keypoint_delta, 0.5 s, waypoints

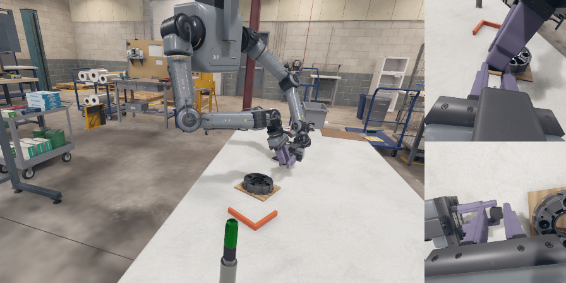R 349 427 976, 41 91 -3, -63 26 -73, 29. L 359 458 989, -61 28 -74, -77 0 64, 25. Base. Camera 549, 1 34 94, 100 -4 0

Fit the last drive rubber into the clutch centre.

R500500500489505487511495513 L500500499491499509509499493
